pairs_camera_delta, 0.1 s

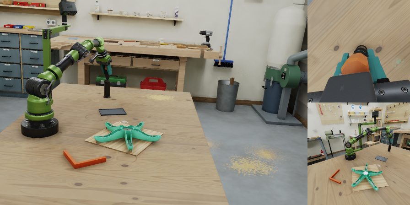R -304 -199 2074, 17 79 59, 82 22 -53, 36. Camera 626, 7 -95 -30

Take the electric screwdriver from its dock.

position x=-1 y=-14 z=-8 rotation rx=+0.2 ry=+0.0 rz=-0.1 grip=-7
